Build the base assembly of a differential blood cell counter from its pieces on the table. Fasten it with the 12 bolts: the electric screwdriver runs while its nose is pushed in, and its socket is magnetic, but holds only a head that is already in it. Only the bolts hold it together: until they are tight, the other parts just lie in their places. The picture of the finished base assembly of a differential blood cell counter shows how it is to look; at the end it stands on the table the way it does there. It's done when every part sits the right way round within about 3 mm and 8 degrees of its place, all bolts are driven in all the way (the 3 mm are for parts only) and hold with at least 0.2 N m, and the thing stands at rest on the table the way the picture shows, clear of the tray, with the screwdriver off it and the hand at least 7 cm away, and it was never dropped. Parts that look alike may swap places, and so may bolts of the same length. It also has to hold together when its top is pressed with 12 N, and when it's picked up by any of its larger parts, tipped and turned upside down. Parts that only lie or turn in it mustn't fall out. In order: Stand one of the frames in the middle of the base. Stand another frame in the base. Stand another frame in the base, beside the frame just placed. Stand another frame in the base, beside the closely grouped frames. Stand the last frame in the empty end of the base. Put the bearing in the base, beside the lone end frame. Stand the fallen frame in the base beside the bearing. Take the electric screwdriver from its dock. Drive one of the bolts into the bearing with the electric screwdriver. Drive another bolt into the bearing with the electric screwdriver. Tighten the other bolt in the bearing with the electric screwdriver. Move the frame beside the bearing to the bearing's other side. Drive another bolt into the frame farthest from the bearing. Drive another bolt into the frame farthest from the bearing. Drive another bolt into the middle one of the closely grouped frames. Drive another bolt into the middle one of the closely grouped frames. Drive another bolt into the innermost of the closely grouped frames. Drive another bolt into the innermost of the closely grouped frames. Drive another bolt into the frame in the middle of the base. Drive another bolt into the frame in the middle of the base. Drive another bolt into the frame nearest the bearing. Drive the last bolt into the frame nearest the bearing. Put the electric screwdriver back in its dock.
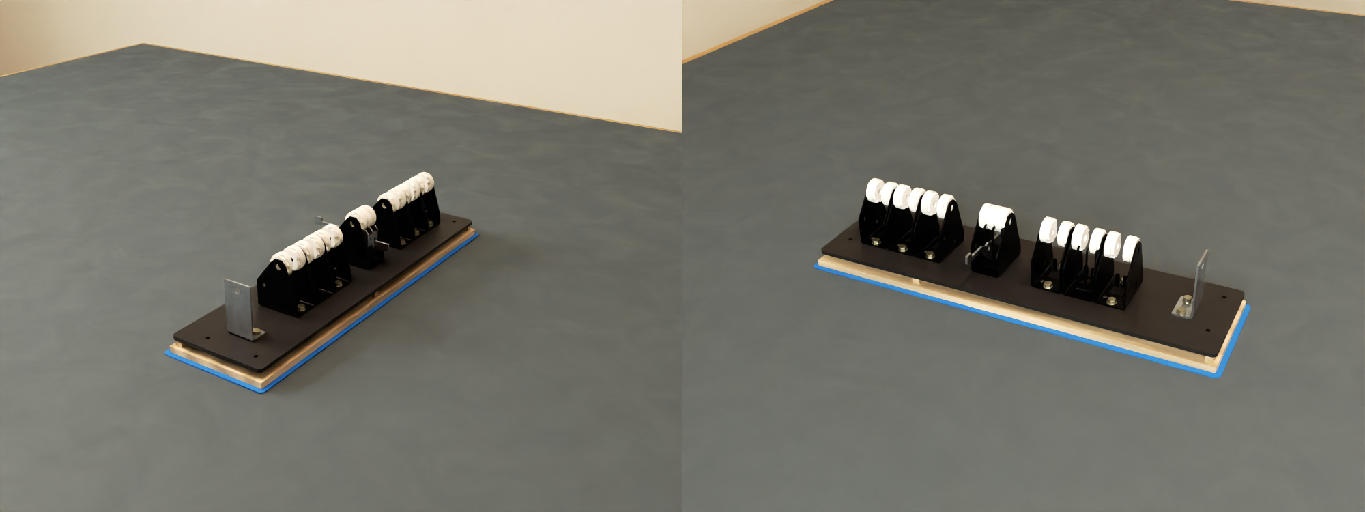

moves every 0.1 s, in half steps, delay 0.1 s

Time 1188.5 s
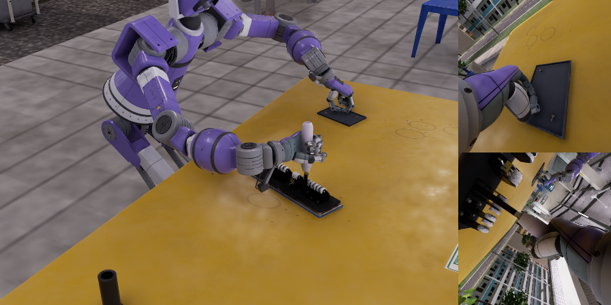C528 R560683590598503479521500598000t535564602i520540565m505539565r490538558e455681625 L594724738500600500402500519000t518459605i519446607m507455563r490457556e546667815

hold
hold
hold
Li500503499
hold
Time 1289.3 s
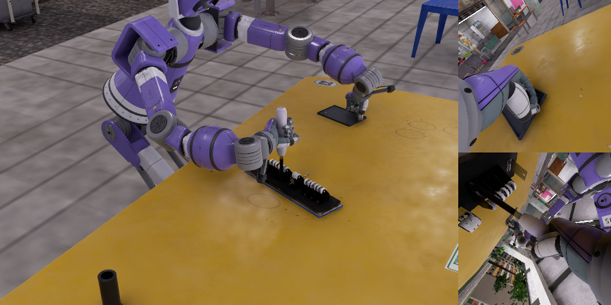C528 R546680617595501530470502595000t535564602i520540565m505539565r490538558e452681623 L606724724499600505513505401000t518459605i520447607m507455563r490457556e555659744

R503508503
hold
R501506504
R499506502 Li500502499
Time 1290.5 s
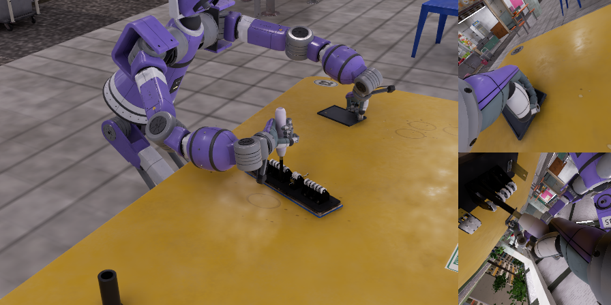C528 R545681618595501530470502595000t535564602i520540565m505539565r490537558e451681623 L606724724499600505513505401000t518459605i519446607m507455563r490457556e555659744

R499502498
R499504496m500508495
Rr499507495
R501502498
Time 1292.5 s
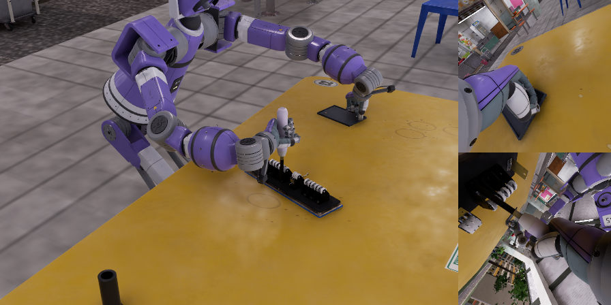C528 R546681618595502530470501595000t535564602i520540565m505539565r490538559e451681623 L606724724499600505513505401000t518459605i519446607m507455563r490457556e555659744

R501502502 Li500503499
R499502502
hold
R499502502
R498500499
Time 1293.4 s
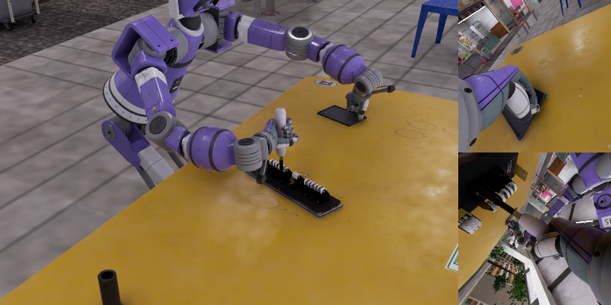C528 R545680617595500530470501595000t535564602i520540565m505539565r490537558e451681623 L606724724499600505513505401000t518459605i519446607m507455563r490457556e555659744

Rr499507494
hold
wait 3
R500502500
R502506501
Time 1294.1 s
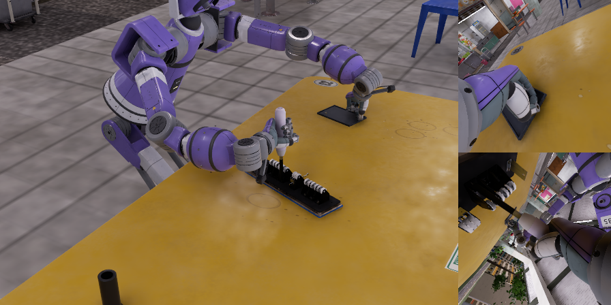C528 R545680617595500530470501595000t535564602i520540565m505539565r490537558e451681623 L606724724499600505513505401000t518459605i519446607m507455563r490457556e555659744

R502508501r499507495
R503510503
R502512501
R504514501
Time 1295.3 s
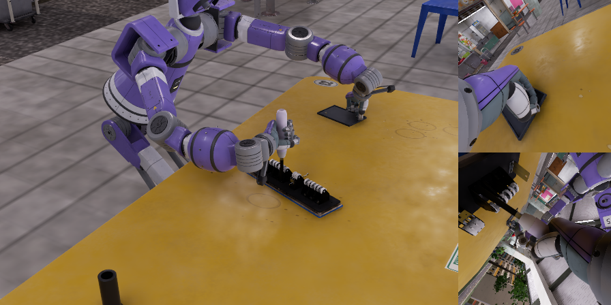C528 R546682618595502530470501595000t535564602i520540565m505539565r490537558e451681624 L606724725499600505513505401000t518459605i519447607m507455563r490457556e555659744

hold
hold
Ri501506493
hold
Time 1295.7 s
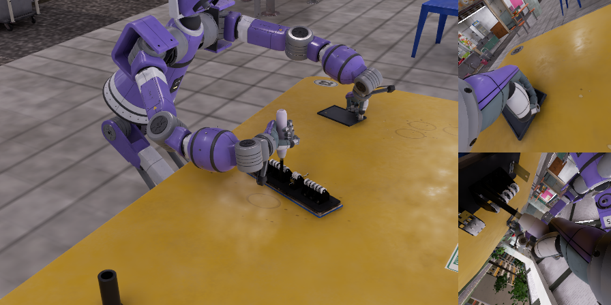C528 R546682618595502530470501595000t535564602i520540565m505539565r490537558e451681624 L606724725499600505513505401000t518459605i519447607m507455563r490457556e555659744

hold
hold
hold
Ri501506493
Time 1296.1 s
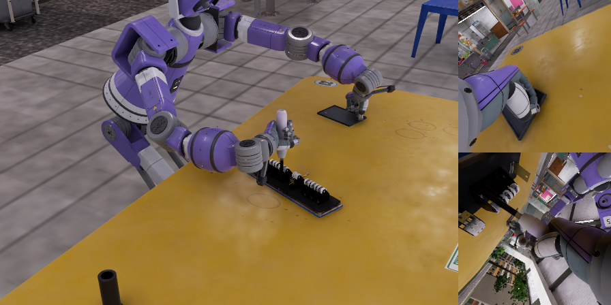C528 R546683618595502530470501595000t535564602i520540565m505539565r490537558e451682624 L606724725499600505513505401000t518459605i519447607m507455563r490457556e555659744

hold
hold
hold
hold
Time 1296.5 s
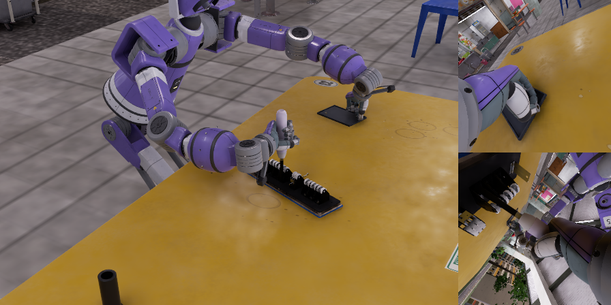C528 R546683618595502530470501595000t535564602i520540565m505539565r490537558e451682624 L606724725499600505513505401000t518459605i519447607m507455563r490457556e555659744

hold
hold
hold
hold
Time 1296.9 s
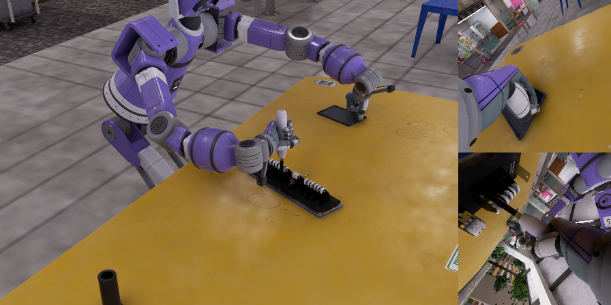C528 R546683618595501530470501595000t535564602i520540565m505539565r490537558e451682624 L606724725499600505513505401000t518459605i519447607m507455563r490457556e555659744

hold
hold
hold
hold
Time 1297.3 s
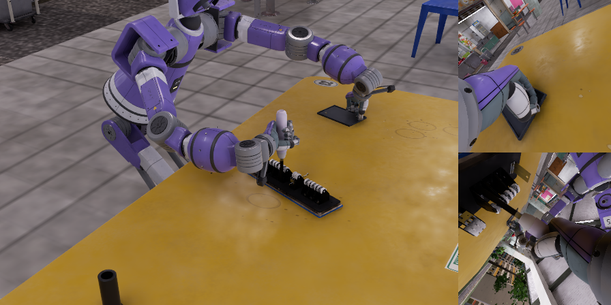C528 R546683618595501530470501595000t535564602i520540565m505539565r490537558e451682624 L606724725499600505513505401000t518459605i519447607m507455563r490457556e555659744

hold
hold
hold
hold
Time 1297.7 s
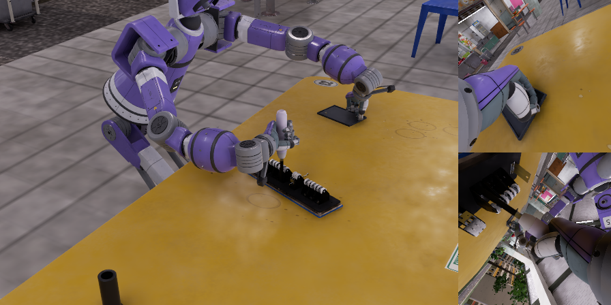C528 R546683618595501531469501595000t535564602i520540565m505539565r490538559e452682624 L606724725499600505513505401000t518459605i519447607m507455563r490457556e555659744

hold
hold
Rm501508495
hold
hold
Rr499506494
hold
hold
hold
Rm500508494
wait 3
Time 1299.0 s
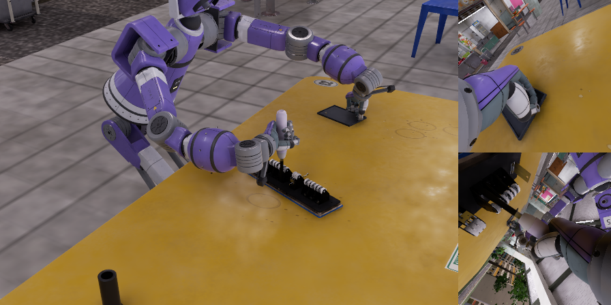C528 R546683618595501530470501595000t535564602i520540565m506539565r490537558e451682624 L606724725499600505513505401000t518459605i519447607m507455563r490457556e555659744

hold
Rm499508495
Rr500507495
hold
hold
hold
hold
Rm501508495
hold
hold
hold
hold
hold
hold
hold
Rm500508494
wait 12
Rm499508495
hold
hold
hold
hold
hold
Rm501508495
Rr499507495
hold
hold
hold
hold
Rm500508494
hold
hold
hold
R500502500 L500498500500502500500
R499486498 L498482501499504502500
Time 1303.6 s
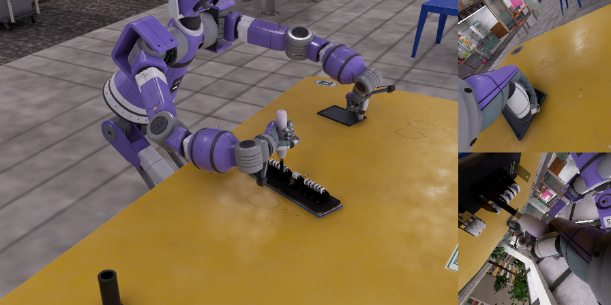C528 R546683618595501530470501595000t535564602i520540565m506539565r490537558e451682624 L606723725500600505513505401000t518459605i519447607m507455563r490457556e556659744

R500460500 L493472498494514510500
R499430502502502501500 L486472494489530520500
R509436516505506511500 L479478491483544530500e515468546
R528486542514514527500 L476480488480552534500
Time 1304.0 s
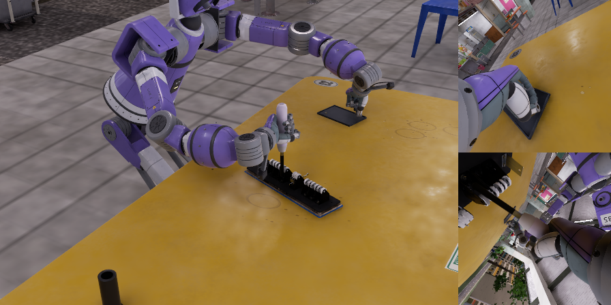C528 R546673618596502529471500596000t535564602i520540565m506539565r490537558e450679622 L604719723490600500497500400000t518459605i519447607m507455563r490457556e559653752

R546534562521520540500r500507494 L475482486479554535500
R553558570525522545500 L475484484477556537500
R549560565524522543500 L475486484479556535500
R549560565522522544500 L472486483478558533500
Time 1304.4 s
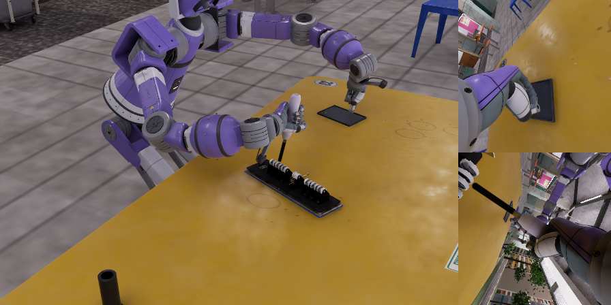C528 R555680630595525518487481597000t535564602i520540565m506539565r490537558e448683623 L598715720464593495462480410000t518459605i519447607m507455563r490457556e560650759

R549560565522522544500 L472490483478558531500t500496498
R552562567523522546500 L472492483475560530500
R551560565521522544500 L472496483476560527500e501494520
R552562567521522546500 L470496481476562525500
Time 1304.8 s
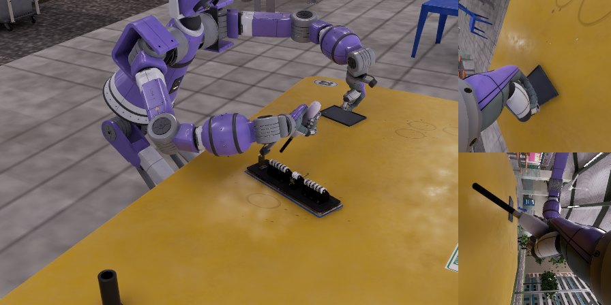C528 R565694642585551510510465593000t535564602i520540565m506539565r490537558e453683625 L591712717444583501435456437000t518459605i519447608m507455563r490457556e561649764

R549560563522522544500 L470498481475560523500
R553566564523522546500r499507495 L468500482473560524500
R550562561521520544500 L470498481475560522500
R546560560520520542500m499508495 L467496480474562520500
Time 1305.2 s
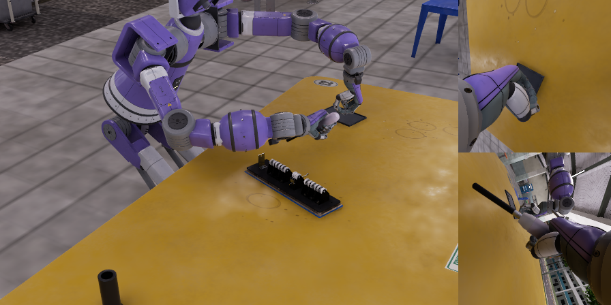C528 R577709657565576509539458582000t535564602i520540565m506539565r490537558e465681629 L584711713433573516426435484000t518459605i519446608m507455563r490457556e561650767

R528552550515516531500 L467498480474562518500e499504513
R506542538507508517500 L466498480473562514500
R492530523i500507493 L466498480470564510500
Rm500508495 L464498481469562509500
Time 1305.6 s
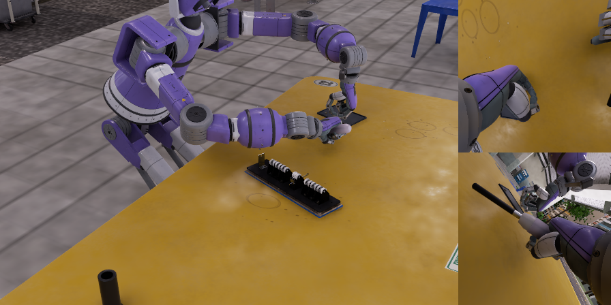C528 R579719665554584510550459576000t535564602i520540565m505539565r490537558e470681632 L577711710437571532436429529000t518459605i519446608m507455563r490457556e561652770

R496502501 L464498481471562508500
L464500481471562508500e500508515
L464500483471562506500
L464498483469562500500
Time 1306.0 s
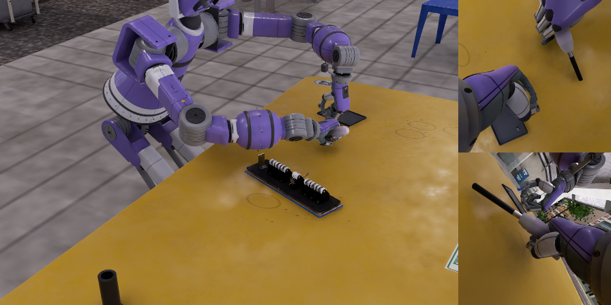C528 R579719665554584510550459576000t535564602i520540565m505539565r490537558e470682632 L571711707448575542457435563000t518459605i519446608m507455563r490457556e561654773

L460498482466562497500
L460500484465560495500
Rm501508495 L460500484465560495500
L461502486465560493500e496512522
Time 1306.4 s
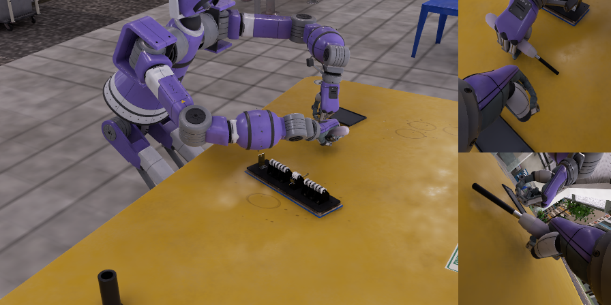C528 R579719665554584510550459576000t535564602i520540565m505539565r490537558e470682632 L564711703469586541490454588000t518459605i519446608m507455563r490457556e561657777

L461504486464560491500
Ri501506493 L461506486464560489500
L461510488465558487500
L461512488464556483500
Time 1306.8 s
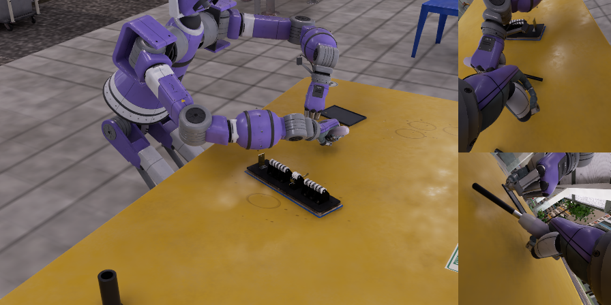C528 R579719666554584510550459576000t535564602i520540565m506539565r490537558e470681632 L555713699494597524532479593000t518459605i519446608m507455563r490457556e560661782

Rm500508494r500507495 L459518488461556480500
L459520488461554480500e492520529
L464520491463552479500
L464520491463550479500
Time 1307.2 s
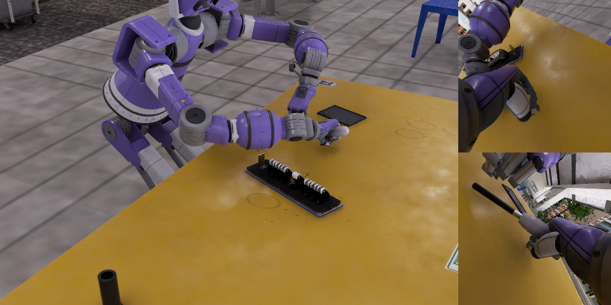C528 R579719665554584510550459576000t535564602i520540565m506539565r490537558e470681632 L549716696511599500560494580000t518459605i519447608m507455563r490457556e558665788

L469522492468542482500
Rm499508495 L480524495480528489500
L491522498490516494500
Rr499507495 L498514499
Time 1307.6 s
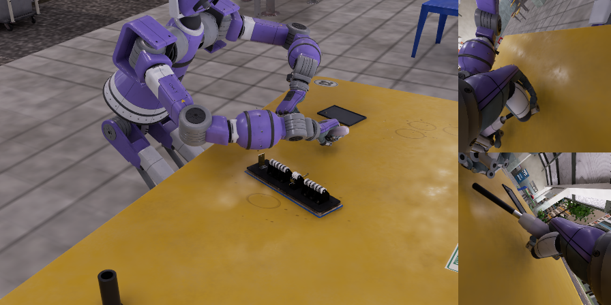C528 R579719665554584510550459576000t535564602i520540565m505539565r490537558e470681632 L544721694518595476579500561000t518459605i519447608m507455563r490457556e556670791

hold
hold
hold
Rm500508494
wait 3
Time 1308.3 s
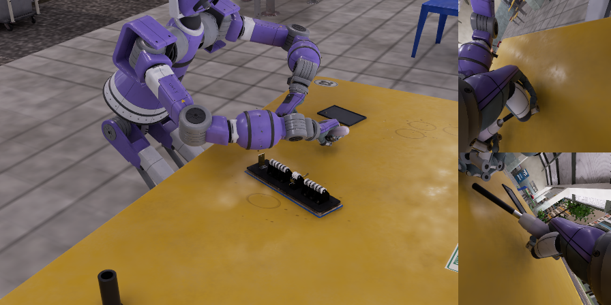C528 R579719665554584510550459576000t535564602i520540565m505539565r490537558e470681632 L544721693518595476579500561000t518459605i519447608m507455563r490457556e556670791

L500506500
L500512500
L499514502
L499512502
hold
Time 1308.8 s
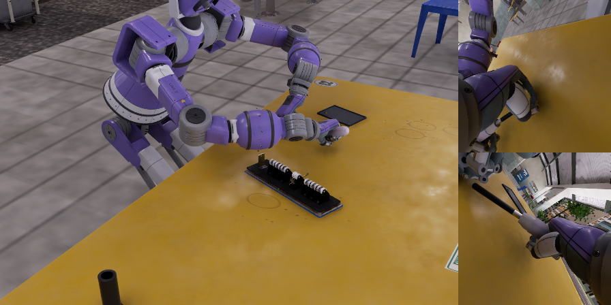C528 R579719665554584510550459576000t535564602i520540565m505539565r490537558e470681632 L544724694518595476579500561000t518459605i519447607m507455563r490457556e556671791

L500504500
hold
hold
hold
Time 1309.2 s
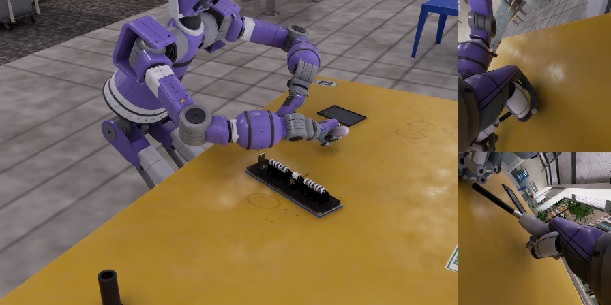C528 R579719665554584510550459576000t535564602i520540565m505539565r490537558e470681632 L544724694518595476579500561000t518459605i519447607m507455563r490457556e556671791

Rm501508495
hold
hold
hold
hold
hold
Rm499508494
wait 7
Lt500496497
hold
hold
hold
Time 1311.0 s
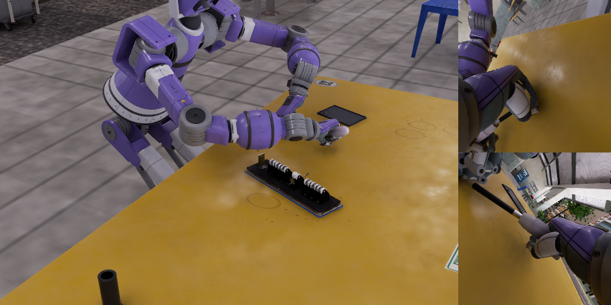C528 R579719665554584510550459576000t535564602i520540565m505539565r490537558e470681632 L544724694518595476579500561000t517459605i519447607m507455563r490457556e556671791

hold
hold
Rm501508495
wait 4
Rr500507494
Rm499508494
hold
hold
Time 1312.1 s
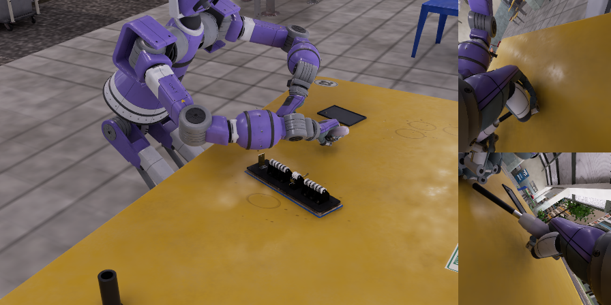C528 R579719665554584510550459576000t535564602i520540565m505539565r490537558e470681632 L544724694518595476579500561000t517459605i519447607m507455563r490457556e556671791

Rr499507495
R497500505
R494502510m500508495 Lt501495497
R491504513
R491504513
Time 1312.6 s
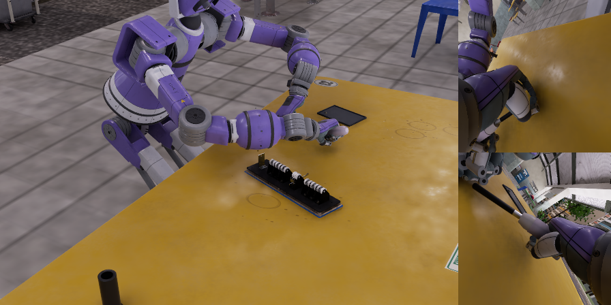C528 R578720667554584510550459576000t535564602i520540565m505539565r490537558e469682632 L544724694518595476579500561000t517459605i519447607m507455563r490457556e556671791

R491504511 L500502500
R492502508
R495500505
R499500504501500502500
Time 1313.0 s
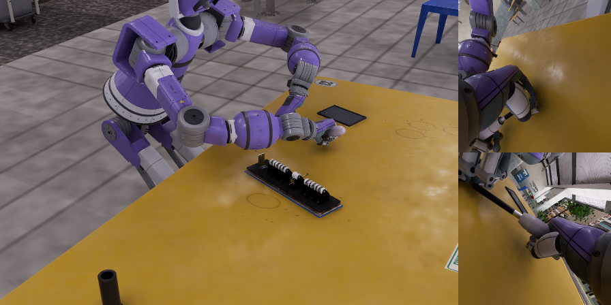C528 R576720669554583510550459576000t535564602i520540565m505539565r490537558e468682631 L544724694518595476579500561000t517459605i519447607m507455563r490457556e556671791

hold
R501502502
hold
R498502499
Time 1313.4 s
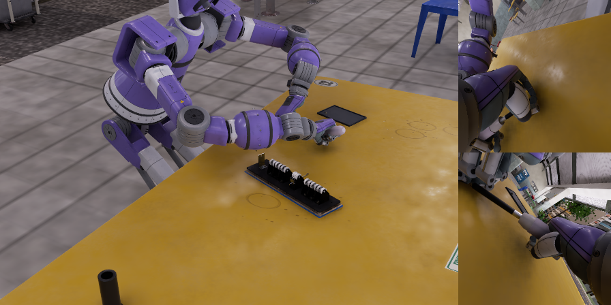C528 R576721669554584510550459576000t535564602i520540565m505539565r490537558e468682632 L544724694518595476579500561000t518459605i519447607m507455563r490457556e556671791

hold
R496500499
R496498499
R496496501
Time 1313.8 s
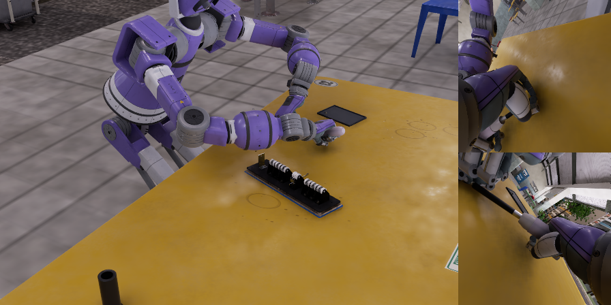C528 R576721669553584510551459576000t535564602i520540565m505539565r490537558e468682631 L544724694518595476579500561000t518459605i519447607m507455563r490457556e556671791

R497496503
R500496506
hold
R502498506 Li500502500
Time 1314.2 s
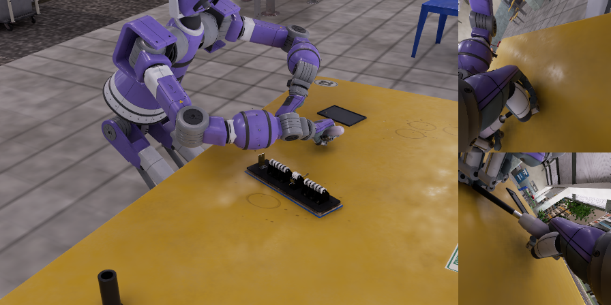C528 R576720669554584510551459576000t535564602i520540565m505539565r490537558e468681631 L544724694518595476579500561000t518459605i519447607m507455563r490457556e556671791

R504502505
R503504503
R499504502
R496504499
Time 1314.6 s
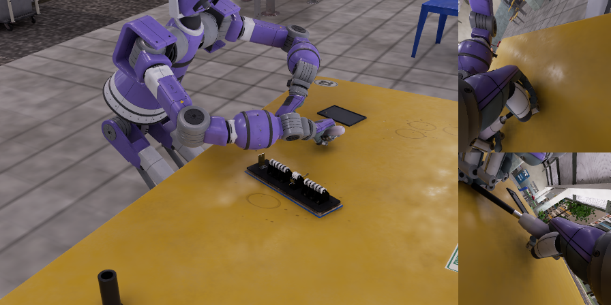C528 R576721670554584510550459576000t535564602i520540565m505539565r490537558e468682632 L544724694518595476579500561000t518459605i519447607m507455563r490457556e556671791

R494504500500502500500
R492502502m501508494
R491502507 Lt499495497
R494502510 L502504499
